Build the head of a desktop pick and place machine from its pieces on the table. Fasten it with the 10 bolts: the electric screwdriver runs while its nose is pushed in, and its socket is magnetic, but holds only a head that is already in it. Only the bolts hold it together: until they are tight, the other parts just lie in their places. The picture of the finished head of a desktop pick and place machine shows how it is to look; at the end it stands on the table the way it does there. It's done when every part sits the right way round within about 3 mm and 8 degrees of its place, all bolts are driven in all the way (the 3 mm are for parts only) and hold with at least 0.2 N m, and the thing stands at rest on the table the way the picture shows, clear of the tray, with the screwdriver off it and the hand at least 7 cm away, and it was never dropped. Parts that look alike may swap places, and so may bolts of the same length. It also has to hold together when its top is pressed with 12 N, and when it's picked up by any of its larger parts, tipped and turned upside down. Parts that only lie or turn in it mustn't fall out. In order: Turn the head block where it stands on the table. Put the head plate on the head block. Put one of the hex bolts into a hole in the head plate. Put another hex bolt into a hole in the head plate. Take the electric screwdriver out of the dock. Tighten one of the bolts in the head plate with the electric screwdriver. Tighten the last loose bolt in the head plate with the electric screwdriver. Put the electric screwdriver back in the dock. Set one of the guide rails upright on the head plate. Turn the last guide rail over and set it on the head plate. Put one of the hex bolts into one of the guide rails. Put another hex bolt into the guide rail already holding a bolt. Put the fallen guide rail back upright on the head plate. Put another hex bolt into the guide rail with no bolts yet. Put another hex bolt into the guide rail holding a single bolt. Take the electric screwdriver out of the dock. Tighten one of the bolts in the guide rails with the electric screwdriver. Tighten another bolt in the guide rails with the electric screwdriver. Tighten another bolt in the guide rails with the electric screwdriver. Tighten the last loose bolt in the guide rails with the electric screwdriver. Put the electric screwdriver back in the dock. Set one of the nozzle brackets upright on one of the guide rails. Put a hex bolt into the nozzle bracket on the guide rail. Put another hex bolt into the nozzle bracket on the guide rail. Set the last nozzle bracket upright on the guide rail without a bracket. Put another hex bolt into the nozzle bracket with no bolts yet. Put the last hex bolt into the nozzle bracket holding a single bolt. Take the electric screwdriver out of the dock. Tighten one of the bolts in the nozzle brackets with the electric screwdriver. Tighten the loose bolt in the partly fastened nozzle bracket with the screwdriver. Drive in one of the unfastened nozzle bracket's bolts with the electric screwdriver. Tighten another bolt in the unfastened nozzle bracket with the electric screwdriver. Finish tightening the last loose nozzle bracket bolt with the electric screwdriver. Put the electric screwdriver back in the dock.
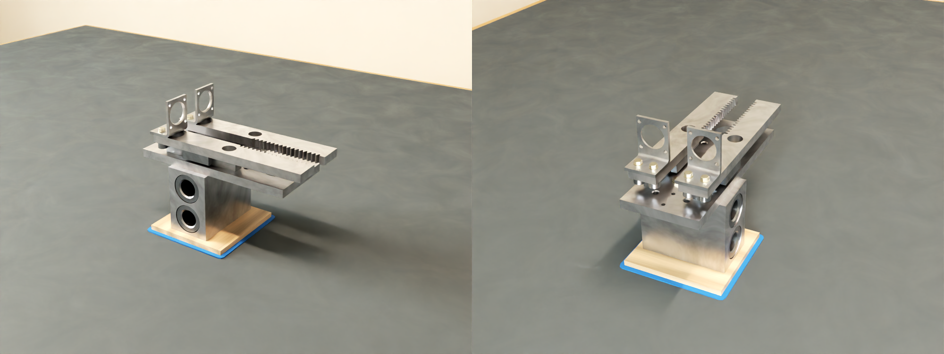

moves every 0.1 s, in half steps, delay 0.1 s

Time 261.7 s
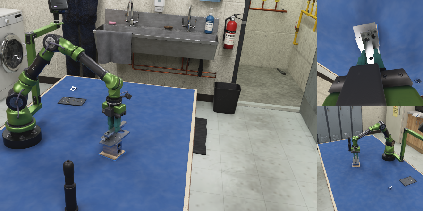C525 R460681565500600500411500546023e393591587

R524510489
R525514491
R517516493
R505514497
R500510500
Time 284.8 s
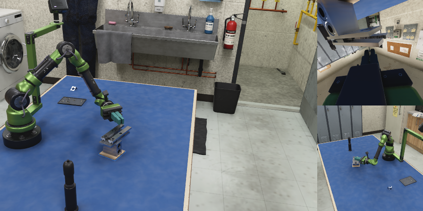C525 R467675572554503416584500554006e397606615

R499508496
R500504500
hold
hold
hold
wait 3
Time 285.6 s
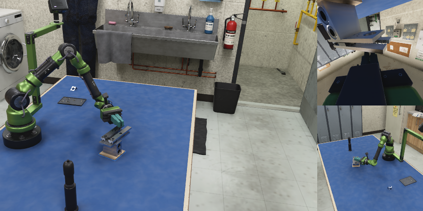C525 R467676572554503416584500554006e398607615

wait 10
R498500500
R491500498
R481502496
R470504494
R466506493
R472508491
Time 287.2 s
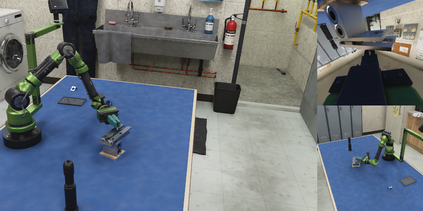C525 R462677571554503416584500554006e397605615

R480512492
R489514496
R498514498
R500508500
R500504500
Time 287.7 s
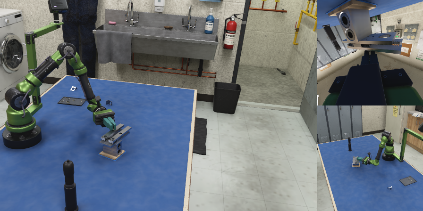C525 R458680569554503416584500554006e397607616

hold
R500502502
R500502502
hold
R498500502
hold
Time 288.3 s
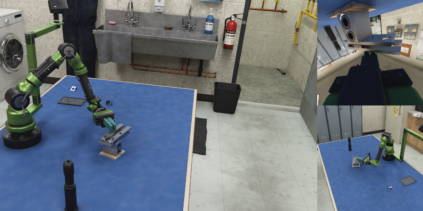C525 R458681570554503416584500554006e397607616

R498500500
R500502498
hold
R502500498
R502502498
R504502497
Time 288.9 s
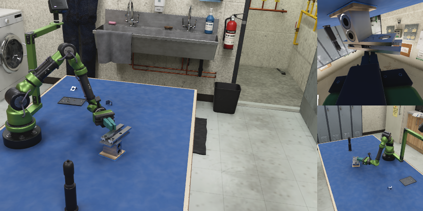C525 R458681569554503416584500554006e397607616

R502502500
R500502502
R499502504
R496500503
hold
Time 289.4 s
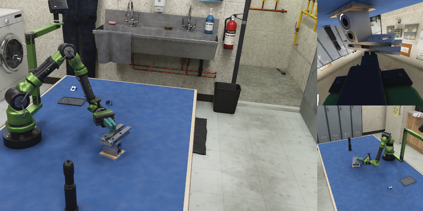C525 R458681570554503416584500554006e397607617

R498502498
R500502498
R499502496
R501502496
hold
hold
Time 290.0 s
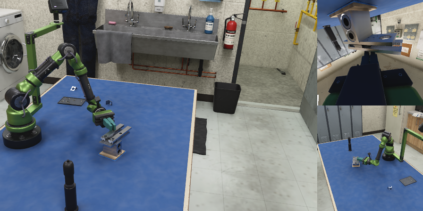C525 R458681569554503416584500554006e397607616

hold
R500500500
hold
hold
hold
hold
hold
hold
hold
hold
hold
R502502500
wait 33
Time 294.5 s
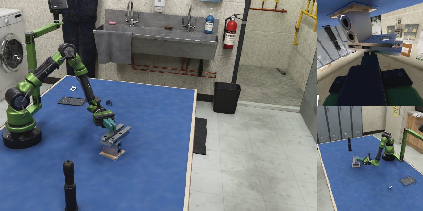C525 R458681569554503416584500554006e398607616

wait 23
R500500500500500500514
R500500500500500500506
hold
hold
hold
hold
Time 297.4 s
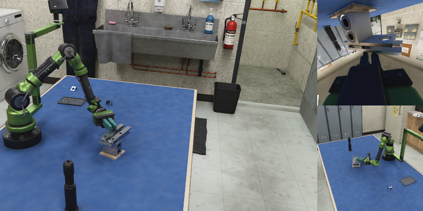C525 R458681569554503416584500554012e398607616

R498496502
R495488507
R491474514
R487460519
R487472537506498507500
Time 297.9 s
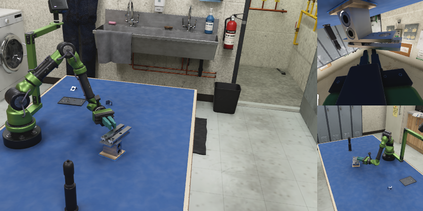C525 R457678571554503416584500554012e395605616

R487506566514494518500
R483532587517490525500
R480544594518490529500
R474548595520490531510
R468548592520488529500
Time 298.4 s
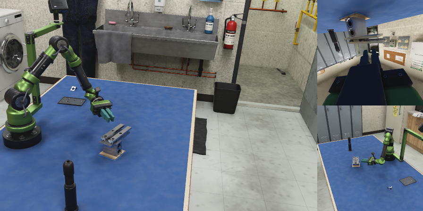C525 R452682592557525422579509560012e388599616

R463546591520486529500
R462542593520486529500
R460538594518486527500
R456534593518486527500e500500500
R451532590518484529500
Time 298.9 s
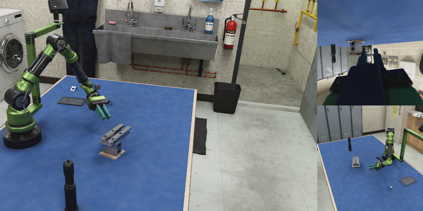C525 R441693617555553436567517572022e386598618

R450528588518484527500
R448524584518484527500
R443520581520484527500
R437516580519484525500
R433514583517482525500
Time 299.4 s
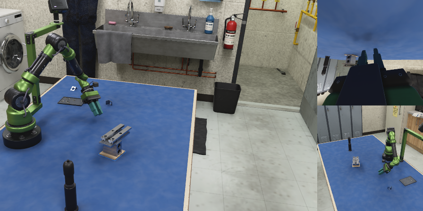C525 R428700638548574453553519583022e385598618

R429510584517482525500
R427504584517482525500
R423498583517482525500
R420496577517482525500
R419494572517482525500
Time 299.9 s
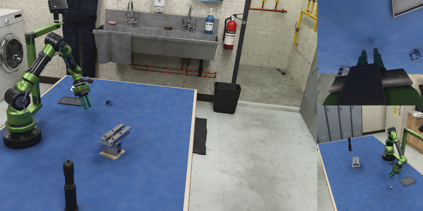C525 R408701661535590473534515593022e383598619

R421492571519482525500
R422492567519482523500
R423494565517482521500
R433504552514484520500
R454520534511490514500
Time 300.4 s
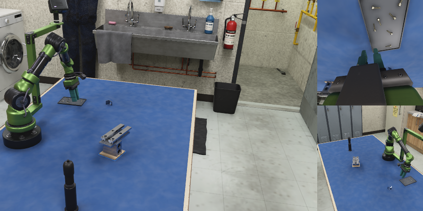C525 R385699682516599495513503599022e383600621

R477526517506494507500
R489520506
R498510500
hold
hold
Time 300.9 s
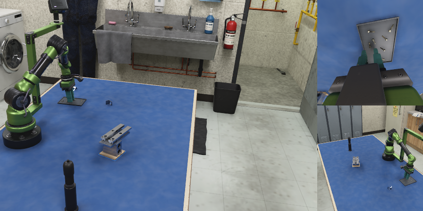C525 R380704685511599499509500600022e384602623

R500500500
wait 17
R500502502500500500489
R501506504
R501510506500498500500
R499510506
R499510504502498500500
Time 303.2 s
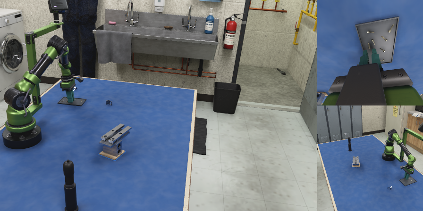C525 R380705686511599499509500600011e385603624

R500508500
R500506498
R500504498
hold
hold
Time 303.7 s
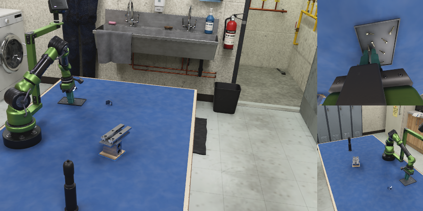C525 R380707686512599500508499600011e385604625

R500500500500500500489
hold
hold
hold
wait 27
R500494500
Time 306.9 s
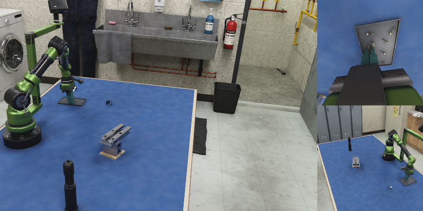C525 R380707686512599500508499600006e385604625

R502482498
R518474488497502496500
R545472472493506487500
R571476459490512480500e498482478
R587484448487514478500
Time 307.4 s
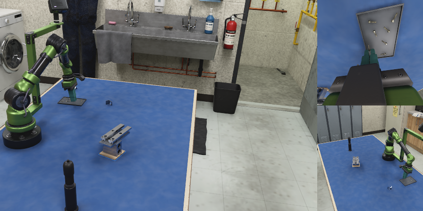C525 R386702682518598496511502599006e384600622

R590492443487514476500
R586498440489514474500
R583500438488514472500
R583502434487514474500
R582500432489514474500
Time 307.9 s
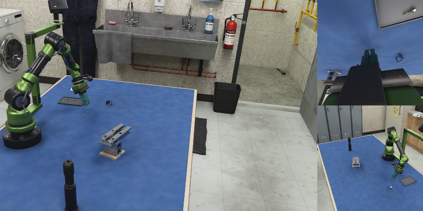C525 R410700666538591482525509596006e383597618

R582496432489512474500
R582492432489512474500
R578488431489512474500
R574484430488512472500
R569482427486512472500
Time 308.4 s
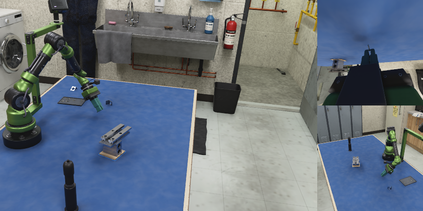C525 R432698647556576467539511591006e384597617

R566480425487512474500
R564478424489510474500
R561474420488510472500
R559470419488508472500
R557468419489508474500
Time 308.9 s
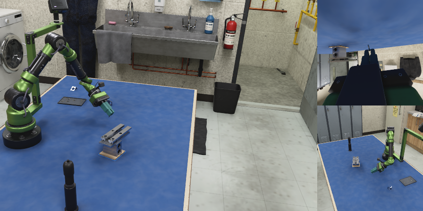C525 R452691624570553452551509585006e385597616

R553464418489508474500
R550462416486508472500
R546460415486506472500e514502489
R540458416487504474500
R538454415489504474500
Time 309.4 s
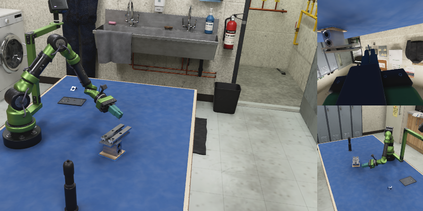C525 R465681600577528443558505581006e388597613

R534454416489504474500
R526458415487504474500
R517472425487502478500
R509496445491500484500
R505512466496500491500
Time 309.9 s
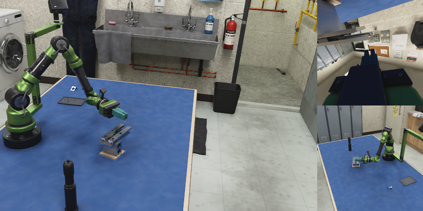C525 R471672581579507439561501579006e391598611

R503516483
R501510494
R500504500
hold
hold
hold
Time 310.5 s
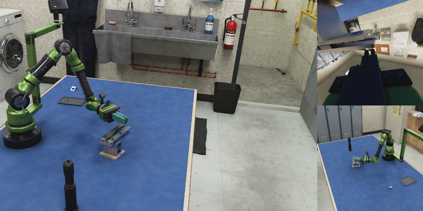C525 R472675578579504439561500579006e394601613

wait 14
R499500496
R496502489
R493504477500500498500
R491504467
R488506462
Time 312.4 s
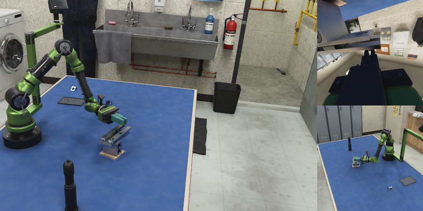C525 R471675574579503439561499579006e395602612

R486506460
R489508464
R493514475
R495516485
R498516492
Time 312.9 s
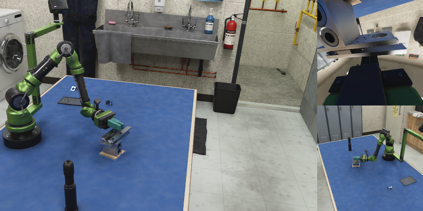C525 R468677566579502439561499579006e398603610

R499516496
R502514502499500504500
R503510504
R503510505
hold
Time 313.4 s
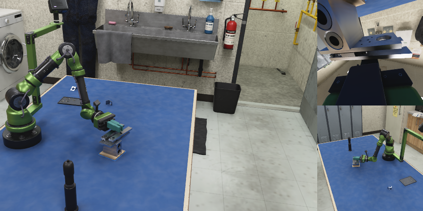C525 R468679564579501438562499579006e399604611

R501512506
hold
R498500500
hold
hold
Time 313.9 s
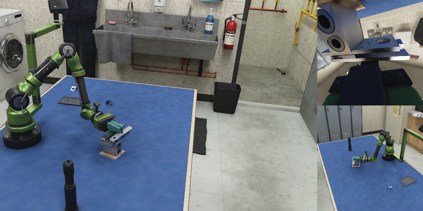C525 R467680565579503439561500579006e399605611

R500500498
hold
R502502498
R504502499
hold
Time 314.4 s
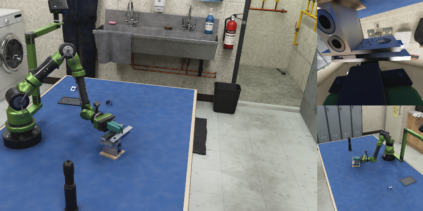C525 R468680565579503439561500579006e399605611

R500500502
R501502504
R499502504
hold
R496500501
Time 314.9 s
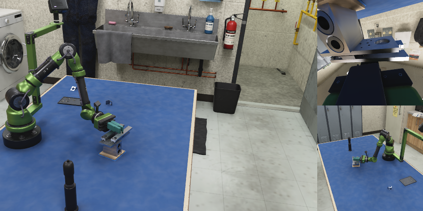C525 R468680565579503439561500579006e399605611

hold
R500500498
hold
hold
hold
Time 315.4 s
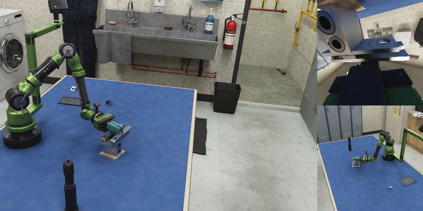C525 R467680565579503439561500579006e399605611

hold
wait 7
R500502500
hold
R502504500
R502506500
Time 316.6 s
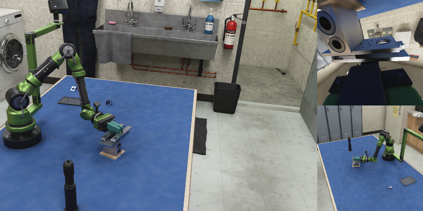C525 R467681565579503439561500579006e399605611

hold
hold
hold
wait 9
R498506500
R496506501
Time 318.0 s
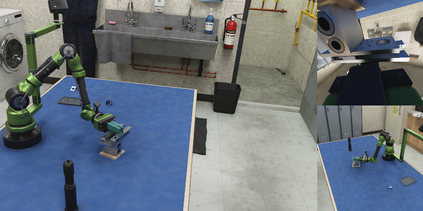C525 R468681565579502439561500579006e400606612

hold
R498508500
R500506500
hold
hold
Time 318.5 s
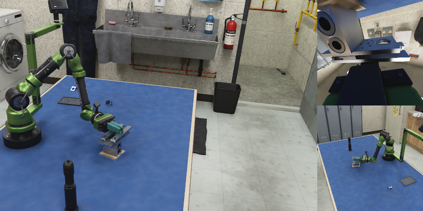C525 R468681565579502439561500579006e400606612

hold
R498506502
hold
hold
hold
hold
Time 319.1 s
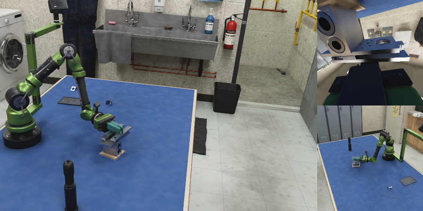C525 R468681565579502439561500579006e400606612

hold
hold
hold
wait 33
R498502500
R500498500
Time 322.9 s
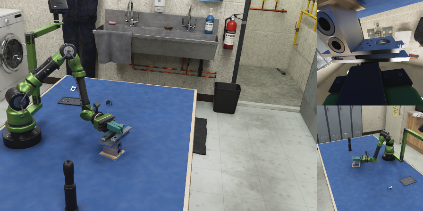C525 R468681565579502439561500579006e400606612

R500490500
R500482500
R496472503
R493460506
R488458523502500502500
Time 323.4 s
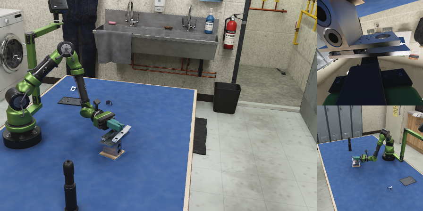C525 R467676565579503439561500579006e395600609

R486468552506500507500
R487490576507498515500
R490514592510498518500
R489532598511498522500
R483544597511496524500
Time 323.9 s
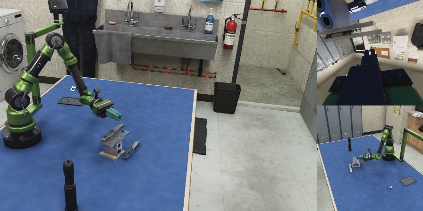C525 R464672581579514440560502580006e386593609

R475548597511496524500
R468548596513496524500
R462546593513494526500e498504509
R457544590511492526500
R455540589511492526500
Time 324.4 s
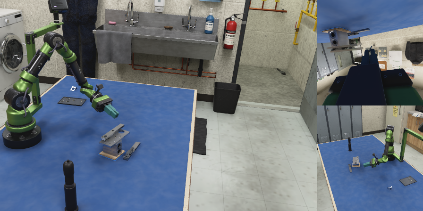C525 R456684607575538446556506583006e384595613

R453538591513492526500e508506500
R449534592513492526500
R443526589511490526500
R436522588512488528500
R433520583512490528500
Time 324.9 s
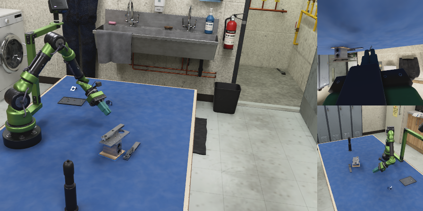C525 R441694634566563459546510588006e384596616

R431520581512490528500
R427520582514488528500
R424516579513486526500
R421512575511486526500
R419506574512486528500e505504503
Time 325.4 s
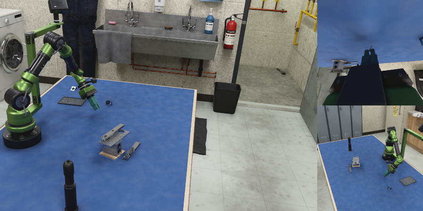C525 R423699654552581472534510593006e383596617

R414500570512486528500
R412496567514486528500
R411494563514484528500
R410494559512484528500
R408496558511484526500
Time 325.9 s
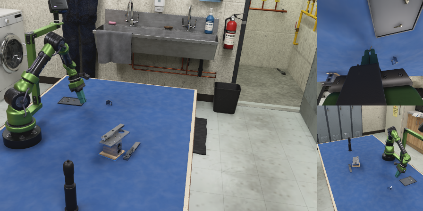C525 R399699673532594488519506598006e383597619

R418504549511488522500
R442518536509490516500
R468530521506494511500
R487532509
R498528502
